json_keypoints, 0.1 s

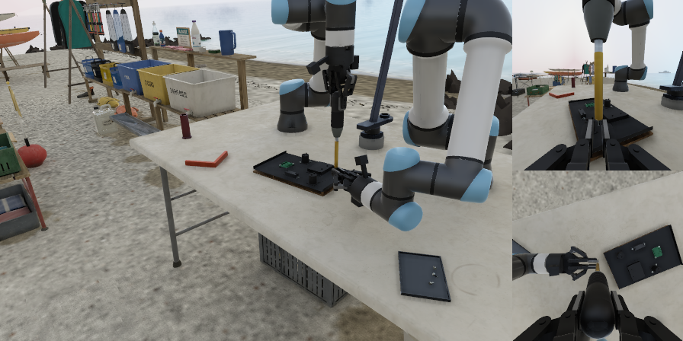R 448 198 316, 0 0 -100, -26 -97 0, 36. L 454 219 95, -25 -97 0, -97 25 0, 11. Camera 1263 898 590, -54 -73 -41, -79 61 -6
{"right": {"points": [447.7, 198.1, 436.2, 455.1, 225.1, 316.1, 440.6, 170.9, 316.2]}, "left": {"points": [484.5, 334.7, 94.5, 439.1, 222.5, 94.9, 469.1, 214.7, 94.8]}}

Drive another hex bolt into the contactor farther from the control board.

{"right": {"points": [448.1, 197.8, 437.2, 453.6, 217.1, 317.1, 443.1, 177.8, 317.2]}, "left": {"points": [485.0, 336.7, 94.7, 439.6, 224.5, 94.9, 469.6, 216.7, 94.9]}}
